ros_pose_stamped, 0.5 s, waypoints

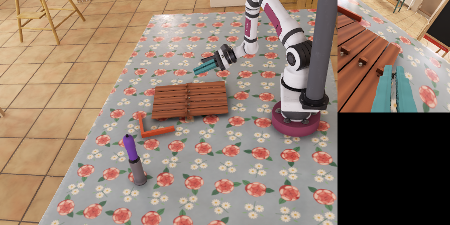R 402 -207 83, 91 27 -32, 38 -85 37, 6. Camera 111 1071 959, 26 -73 -64, -97 -22 -14
pose: {position: {x: 0.4019, y: -0.2067, z: 0.0830}, orientation: {x: 0.767, y: 0.273, z: 0.580, w: 0.033}}
gripper: {position: 0.0060}

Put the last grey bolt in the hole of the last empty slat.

pose: {position: {x: 0.4277, y: -0.1829, z: 0.0515}, orientation: {x: 0.811, y: 0.066, z: 0.579, w: -0.051}}
gripper: {position: 0.0000}
